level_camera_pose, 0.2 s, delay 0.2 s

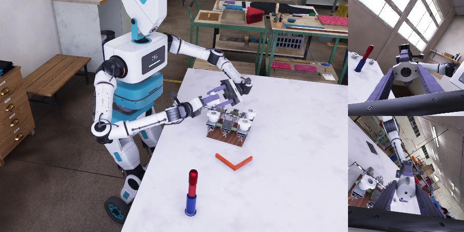R 201 754 1292, 73 10 68, 51 -75 -43, 52. L 209 756 1299, -73 -10 -68, -46 -66 59, 63. Base. Camera 1041, 1 55 83, 100 -2 0
R550689573573510568551425457052 L552689575427490432454434559063 B500500500

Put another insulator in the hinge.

R550689573573510568551425457074 L552689575427490432454434559053
